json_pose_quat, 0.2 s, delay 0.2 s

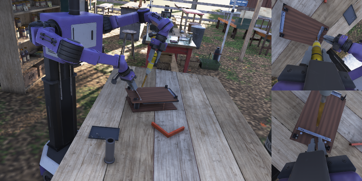R 436 109 133, 26 48 -84, 96 -22 18, 13. L 489 209 302, -13 -24 -96, -46 -84 27, 34. Base. Camera 1014 -883 685, -44 78 -45, 84 53 10
{"right": {"position": [0.436, 0.109, 0.133], "rotation": [0.103, -0.734, -0.616, -0.266], "gripper": 0.013}, "left": {"position": [0.489, 0.209, 0.302], "rotation": [0.132, 0.960, -0.245, -0.035], "gripper": 0.034}, "base": [0.000, 0.000, 0.000]}

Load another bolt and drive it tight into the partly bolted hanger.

{"right": {"position": [0.441, 0.022, 0.131], "rotation": [0.023, -0.667, -0.722, -0.182]}, "left": {"position": [0.473, 0.115, 0.305], "rotation": [0.046, 0.968, -0.247, -0.013], "gripper": 0.000}}
